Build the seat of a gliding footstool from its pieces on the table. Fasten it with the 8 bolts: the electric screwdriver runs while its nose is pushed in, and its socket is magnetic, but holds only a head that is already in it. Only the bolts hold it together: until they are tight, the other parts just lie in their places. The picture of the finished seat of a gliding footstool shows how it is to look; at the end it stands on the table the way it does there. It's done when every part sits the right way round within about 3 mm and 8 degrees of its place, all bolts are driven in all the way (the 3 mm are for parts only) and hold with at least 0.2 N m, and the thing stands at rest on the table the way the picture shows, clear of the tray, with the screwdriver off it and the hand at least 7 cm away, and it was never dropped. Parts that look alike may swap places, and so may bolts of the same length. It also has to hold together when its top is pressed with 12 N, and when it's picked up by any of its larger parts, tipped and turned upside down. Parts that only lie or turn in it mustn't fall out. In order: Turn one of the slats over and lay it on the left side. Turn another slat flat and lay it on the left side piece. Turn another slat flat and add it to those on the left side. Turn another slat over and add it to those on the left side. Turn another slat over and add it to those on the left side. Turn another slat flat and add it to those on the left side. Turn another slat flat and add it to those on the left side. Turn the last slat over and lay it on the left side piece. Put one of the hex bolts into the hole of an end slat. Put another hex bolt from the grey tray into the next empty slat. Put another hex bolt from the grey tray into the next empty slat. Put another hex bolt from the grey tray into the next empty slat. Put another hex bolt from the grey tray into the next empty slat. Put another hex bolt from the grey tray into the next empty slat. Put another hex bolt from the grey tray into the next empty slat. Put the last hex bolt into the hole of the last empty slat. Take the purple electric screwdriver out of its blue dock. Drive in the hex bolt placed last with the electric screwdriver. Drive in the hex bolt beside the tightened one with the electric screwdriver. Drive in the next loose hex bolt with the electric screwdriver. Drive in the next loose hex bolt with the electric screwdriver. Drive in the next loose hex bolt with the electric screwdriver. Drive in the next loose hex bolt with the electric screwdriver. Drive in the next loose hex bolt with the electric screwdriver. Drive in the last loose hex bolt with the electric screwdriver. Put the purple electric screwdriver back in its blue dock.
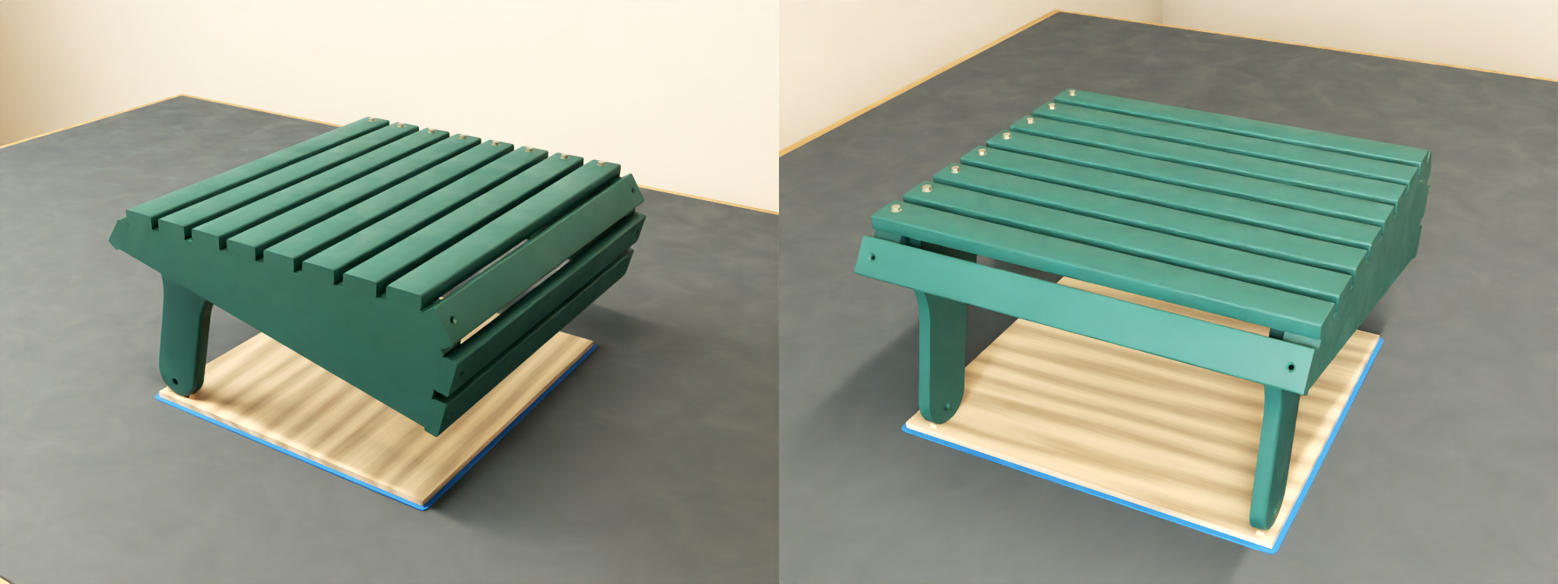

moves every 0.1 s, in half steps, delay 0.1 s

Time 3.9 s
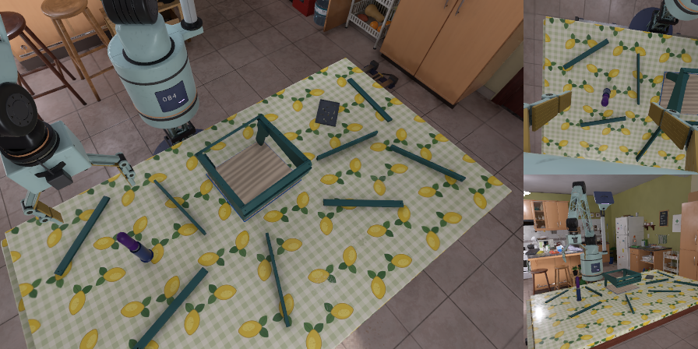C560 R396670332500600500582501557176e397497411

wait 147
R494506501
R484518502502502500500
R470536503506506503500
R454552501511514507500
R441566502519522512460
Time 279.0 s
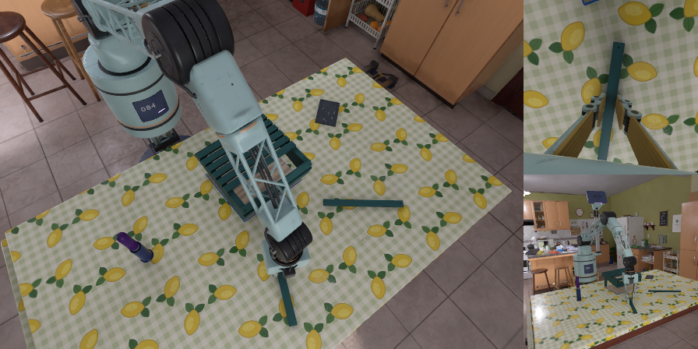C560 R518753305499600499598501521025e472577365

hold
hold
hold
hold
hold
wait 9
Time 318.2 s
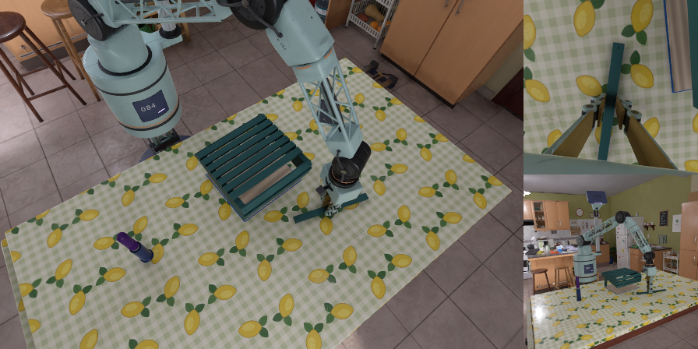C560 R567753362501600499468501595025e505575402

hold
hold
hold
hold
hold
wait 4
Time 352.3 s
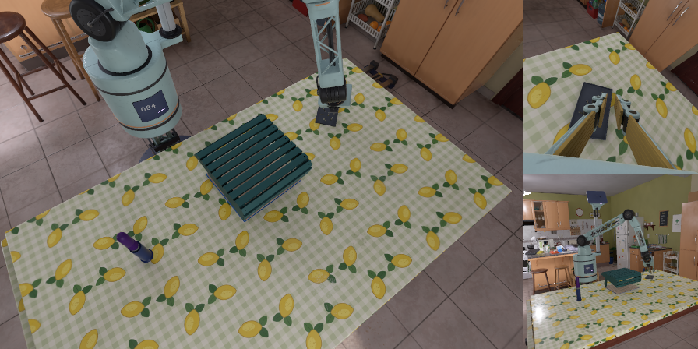C560 R588743485534576555593482468021e520567448

R485504512516544500500
R486504515518544500500
R484506514518546500500
R484506514518550500500
R486508517518552498500
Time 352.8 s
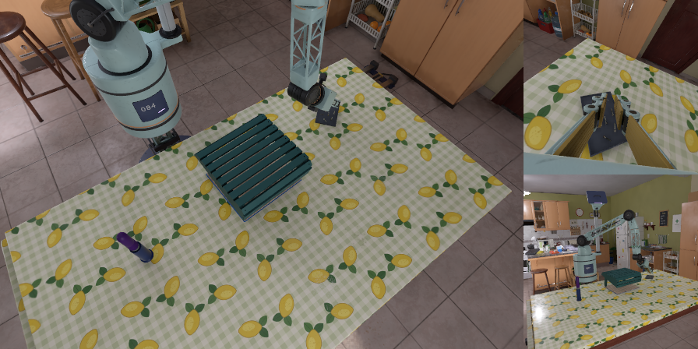C560 R584744489557568547570490430021e523569453

R486512519516548498500
R486512519514542497500
R488514515510528499500
R491518513504514498500
R497512508
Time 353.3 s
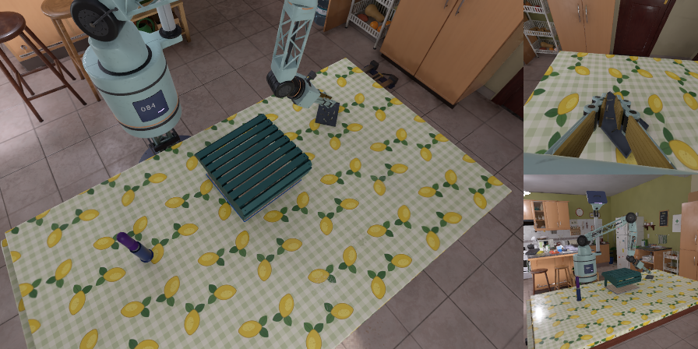C560 R580747493571562532541500409021e528577465

R500502504500502500500
R500500500
R500500502500500500500
hold
hold
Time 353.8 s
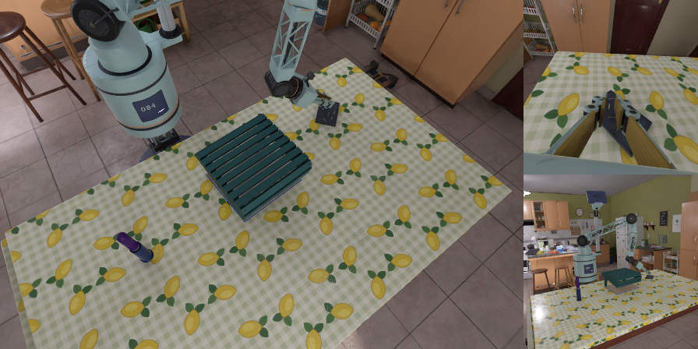C560 R580748494572562531540500408021e528577466

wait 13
R500502500500500500492
R498508500
R498516500
R498520500
R498516502
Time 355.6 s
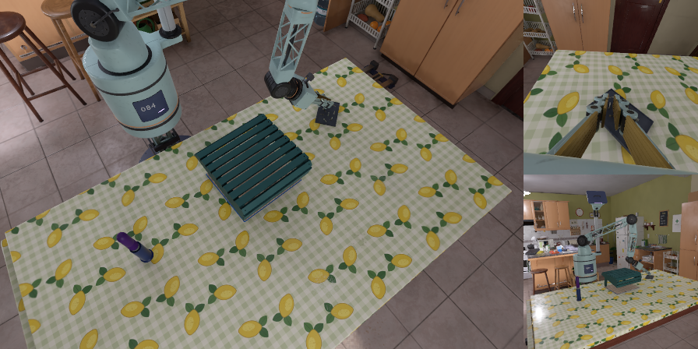C560 R580751494572562531540500408012e529580466

R500510502
R500506500
R500504500
R502502500
hold
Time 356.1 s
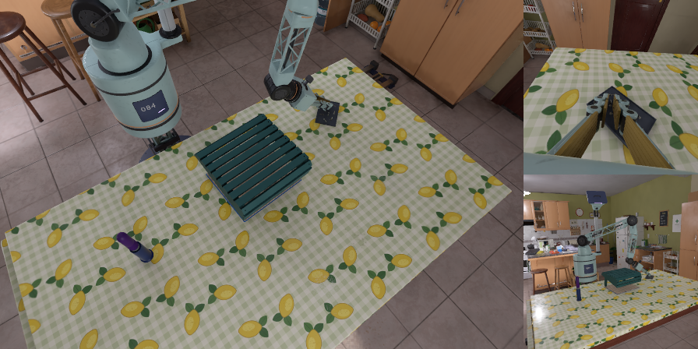C560 R580752494572562531540500408013e530582466

hold
hold
hold
hold
hold
R500502500
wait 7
R500502498
hold
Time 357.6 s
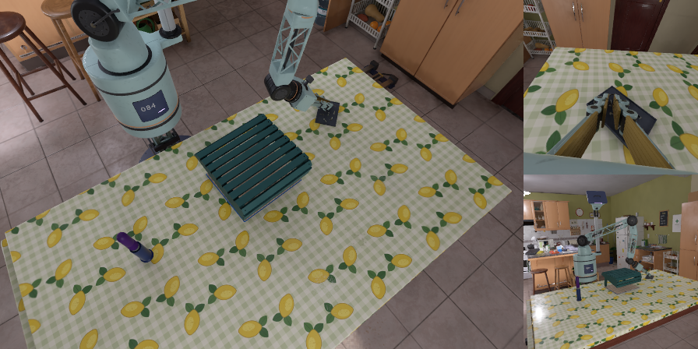C560 R580753494572562531540500408012e530582466

R500502500
hold
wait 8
R502500500
R504500502
R502502502
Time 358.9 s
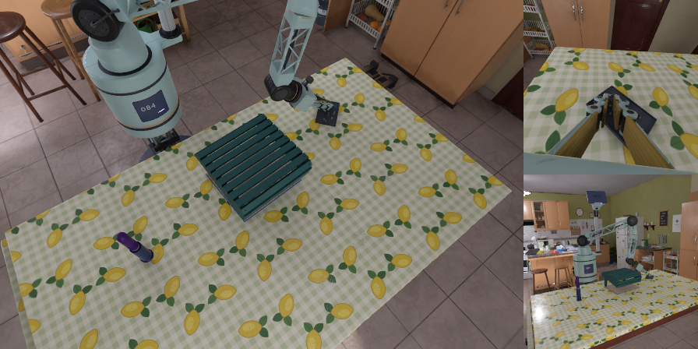C560 R580753494572562531540500408013e530583466

R500502500
R500502500500500500494
R500502500500500500494
R500502500500500500494
hold
hold
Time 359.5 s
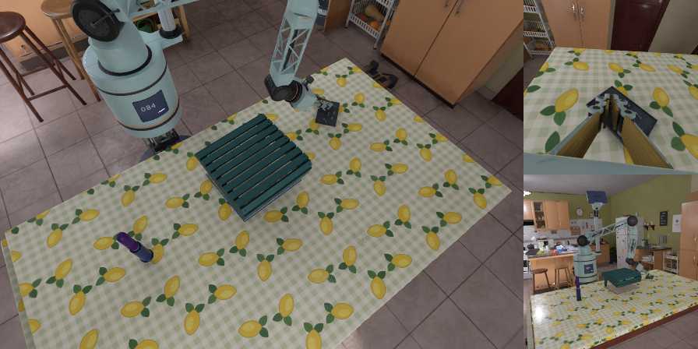C560 R580753494572562531540500408006e530583466

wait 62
R500488500
R498470498
R497444494506496505500
R493426487515492508500
R492426485521486512500
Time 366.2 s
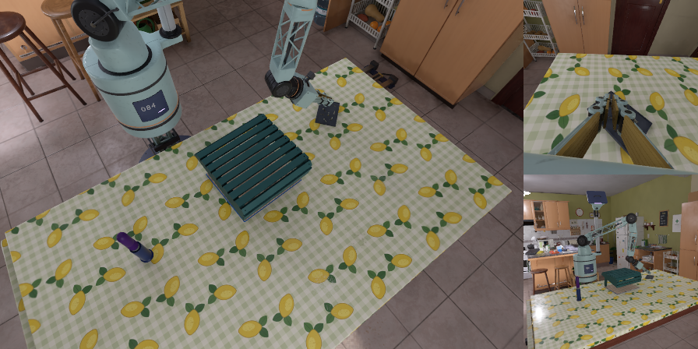C560 R579742493570562535541505409006e525572462

R491432487524482517500
R493438487526480519500
R494442485526478521500
R495448485522478522500
R492450485520478524500
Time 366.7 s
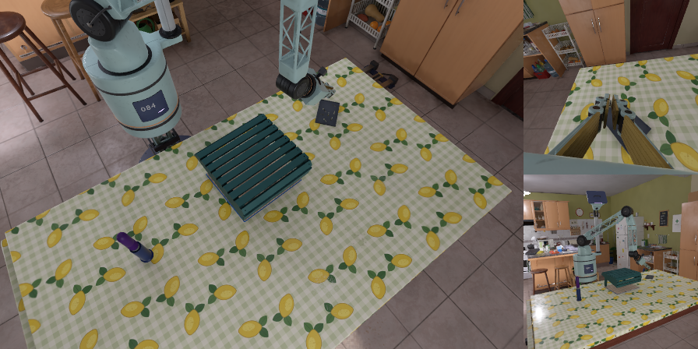C560 R577726490552563558551531420006e514556446

R486448484517478526500
R482448480513478526500
R476450477509478527500
R472454475507478531500
R467458470505478533500
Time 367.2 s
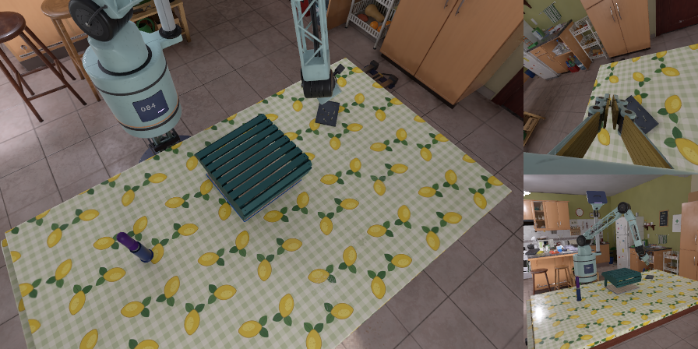C560 R572712485524565572554552434006e507548439

R455462465496476534500
R444466462490474535500
R432472457484472539500
R419482447472470541500
R409488444460470538500
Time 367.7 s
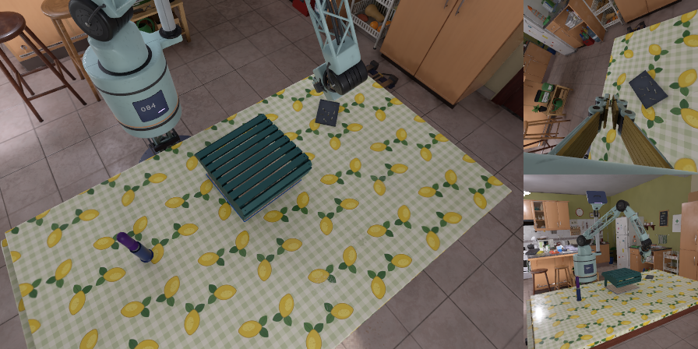C560 R555703473486575564549562438006e503542440

R407492446451474529500
R407496444446476520500
R403496446443480510500
R403496448442482500500
R403492450443484490500
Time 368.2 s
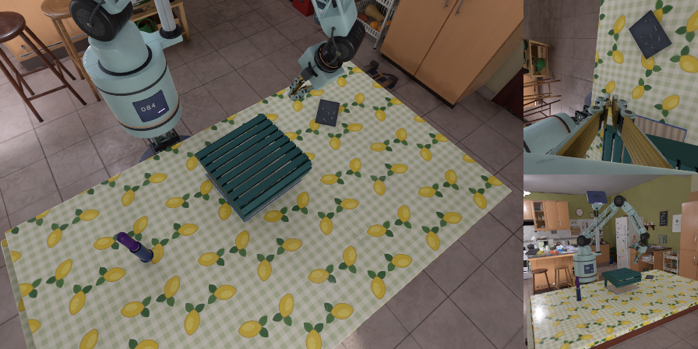C560 R529702458469592522553536424006e493525454

R406494452447488484500
R408496452458490481500
R418498457469492485500
R434500463481494490500
R453504471490496497500
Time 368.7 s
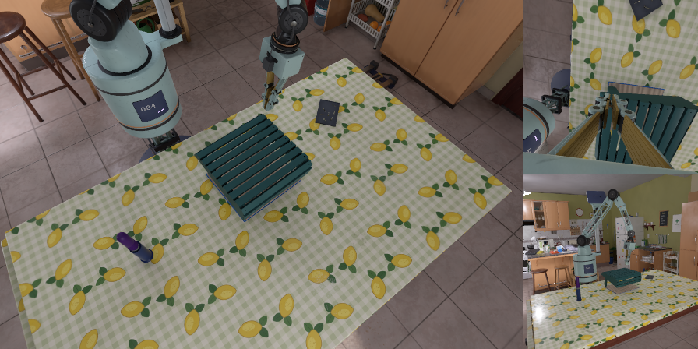C560 R507702445485598491561502421006e478509462

R470512481
R483514490
hold
R498502500498500502500
hold
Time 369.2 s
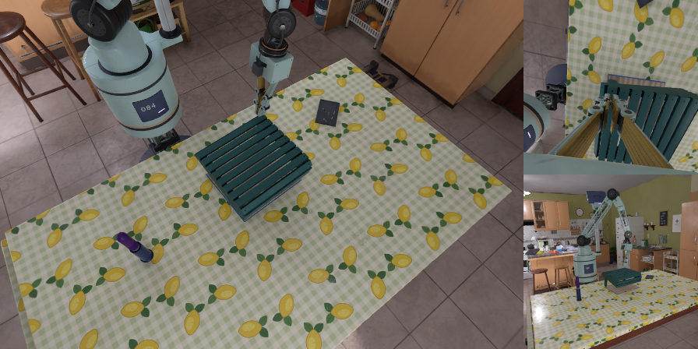C560 R502704443484598489562501422006e478510460

R500500500
hold
hold
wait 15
R504502502
R513504509
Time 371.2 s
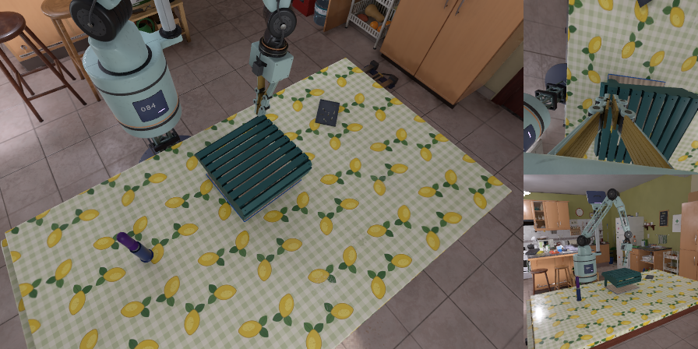C560 R502704443484598489562501422006e478510461

R519508514
R519510512
R515512510
R510512505500500498500
R506510503
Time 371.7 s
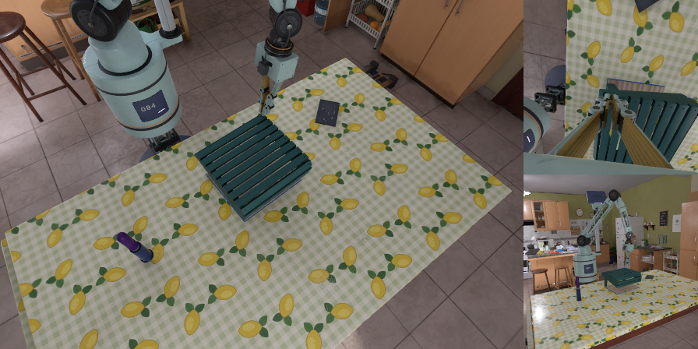C560 R507707446484598488562501422006e482513463

R502506502
R502506502
hold
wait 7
R498502498
R496502498
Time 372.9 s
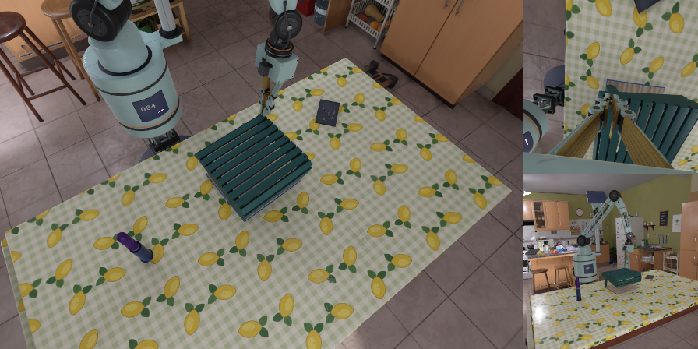C560 R507708446484598488562501422006e483513463

R496502496
R498502498498500502500
R500502500493500509500
R504504502488500515500
R506506503486500517500
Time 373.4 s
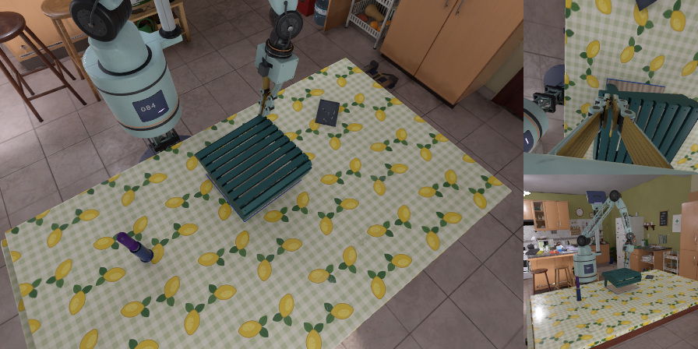C560 R507708446480597485562501421006e486516465

R506506505486500517500
R506504505486500517500
R506504505484500516500
R506506505484498516500
R504506502488498515500
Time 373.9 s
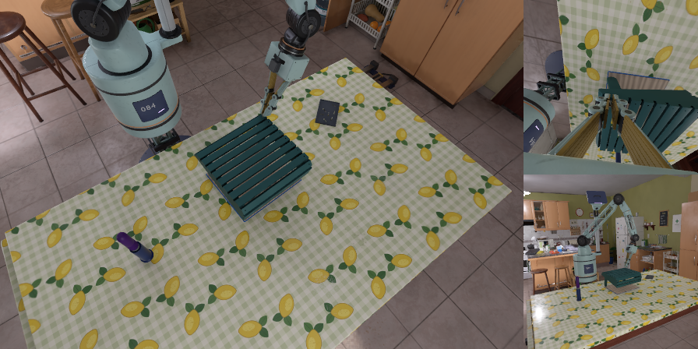C560 R508709447465590474561501421006e496525473

R504504502491500509500
R502502502495500506500
hold
hold
hold
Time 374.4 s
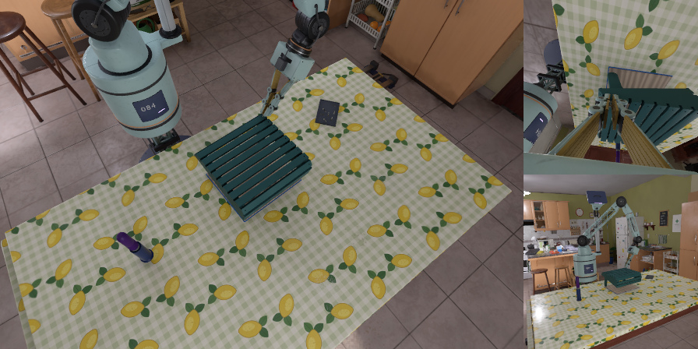C560 R509710447459585469562501421006e500529476

hold
hold
R500502500
R500504500500500500514
R500504500
hold
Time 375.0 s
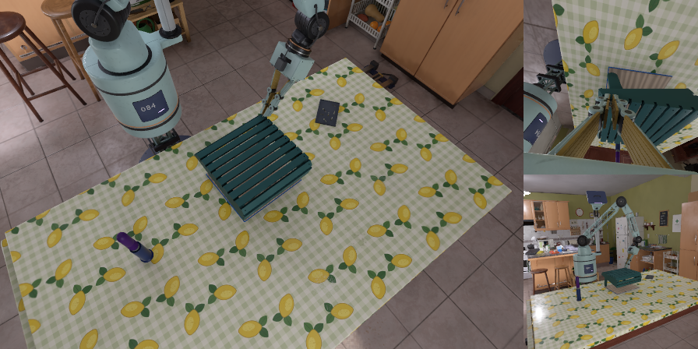C560 R509711447459586469562501422006e500529476

hold
hold
hold
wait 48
R502498502
R508488505
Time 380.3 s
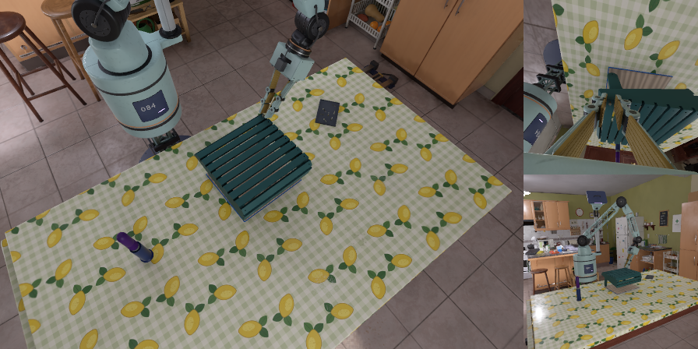C560 R509711447459586469562501422020e500529476

R517484510500496502500
R534494522503480506500
R549512531507464513500
R549520531508452517500
R541522528510442519500
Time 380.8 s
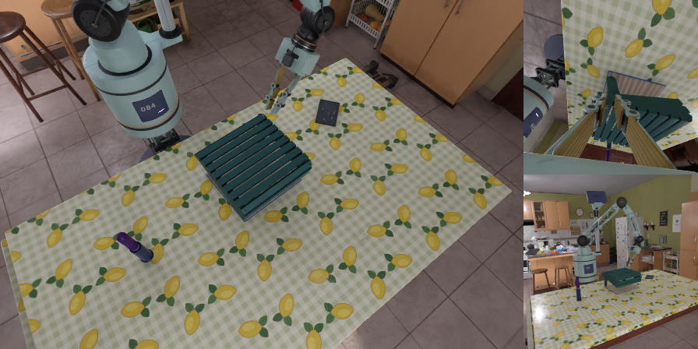C560 R517710452460584464575508435020e503533484

R534520526512438521500
R532520523512440521500
R532518521510440523500
R530516521510440523500
R530516521510440523500
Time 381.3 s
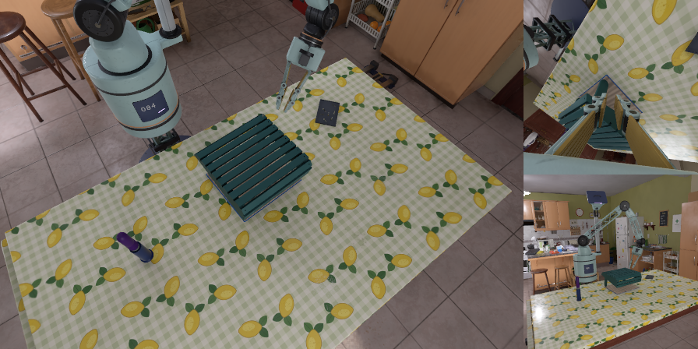C560 R526715458465580452594533487020e508540496

R532516519509440525500
R530518521507440527500
R528518523505440527500
R528516523505442527500
R530516521505442529500
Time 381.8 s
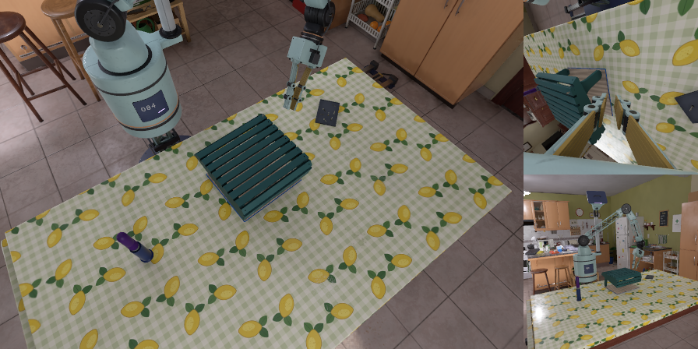C560 R535720464475576441574555540020e511547507

R530520519505442529500
R530518521503442530500
R530516523501442530500
R530518523501442530500
R528518523499442530500
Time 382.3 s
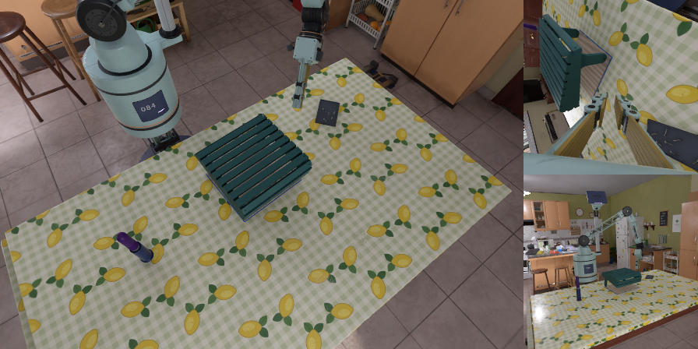C560 R544725469487573433523568569020e513554518

R528518523499442532500
R530520521497444532500
R530518519497444532500
R530516519494444534500
R528516521494444534500
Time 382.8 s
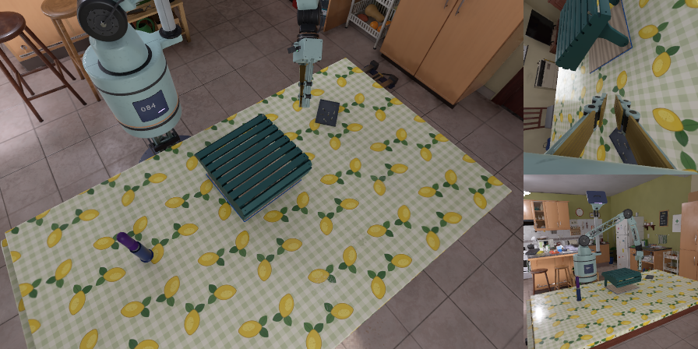C560 R552729475500570428469568566020e514559525

R528520521492444533500
R528520519490444533500
R532518521490444533500
R530516521488446533500
R530518519487446533500
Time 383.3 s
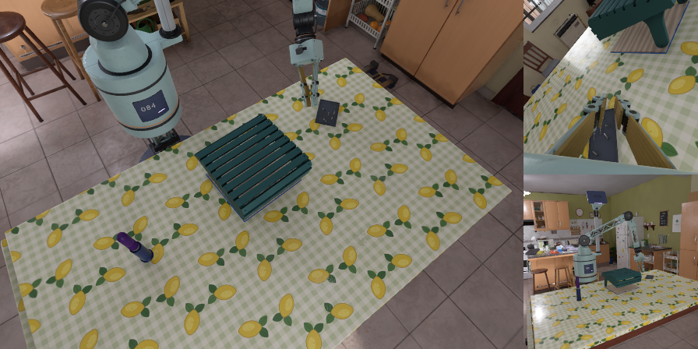C560 R561735482516566427418550527021e515566533

R530520519487446533500
R530518519485444533500
R530518519483446530500
R532522519483448530500
R534524520483450528500
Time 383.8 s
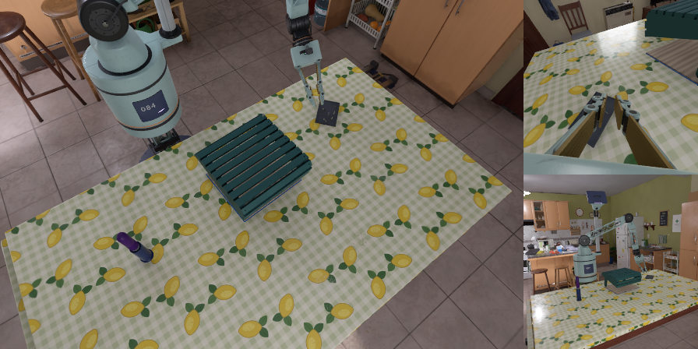C560 R569741488532563429405520475020e517573538

R538524522486458523500
R538526522490470517500
R529524515495484508500
R515520510
R506512505500498498500
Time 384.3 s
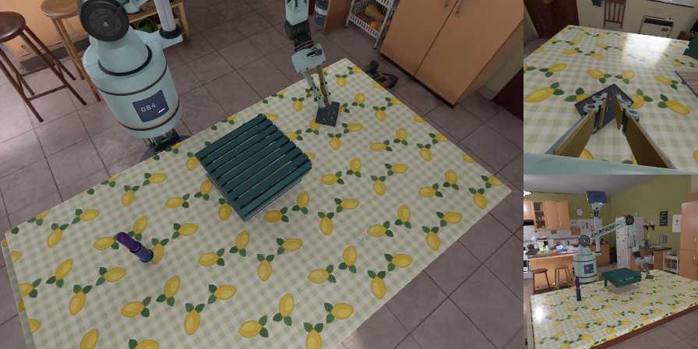C560 R578747493540562432414499449020e519580540

hold
hold
R500500500
hold
hold
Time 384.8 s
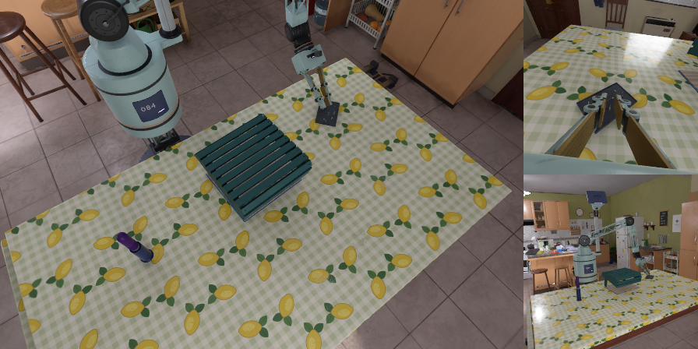C560 R578748493541562433414500448020e519581540

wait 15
R500500500500500500492
R500506500
R500516500
R500520500500502500500
R500518500
R500514500
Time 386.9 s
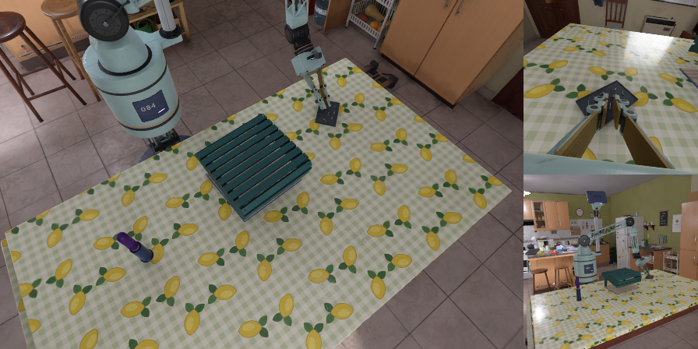C560 R578752493540562432414500449012e520584541

R500510500
hold
hold
R500502500
hold
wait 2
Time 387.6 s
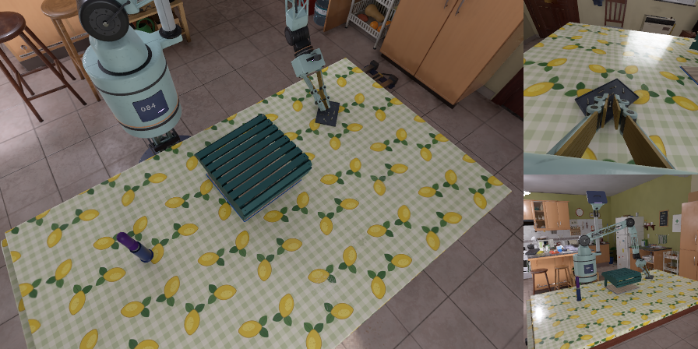C560 R578753493540561432414500449012e521585541

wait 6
R500502500502500500494
R500502500502500500494
R500502500500500500494
hold
hold
hold
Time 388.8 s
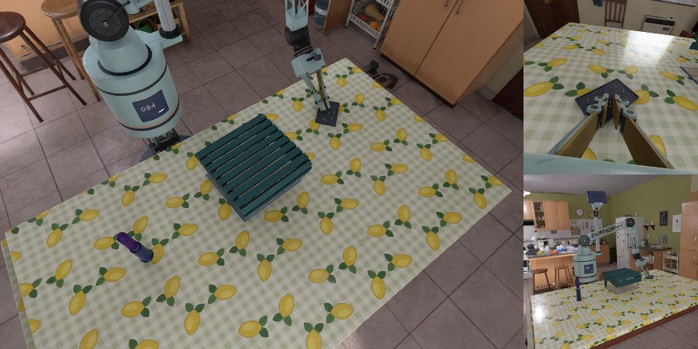C560 R578753493540561432414500449006e521586541

hold
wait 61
R500494500
R500478500
R498456498504506498500
R493438493509518493500
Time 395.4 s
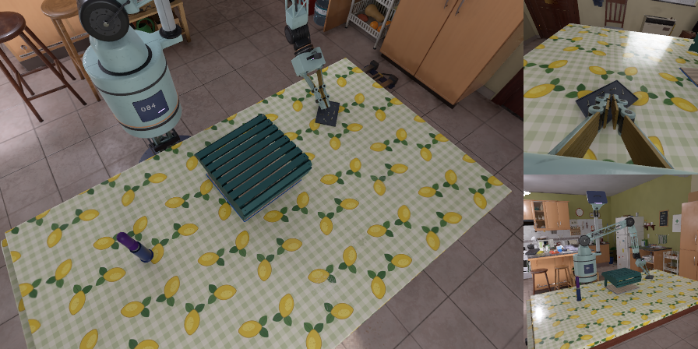C560 R578748493540562432413502450006e519581540

R493428491514532485500
R493426491518546478500
R495430491521554474500
R493438491521556472500
R493444491519558472500
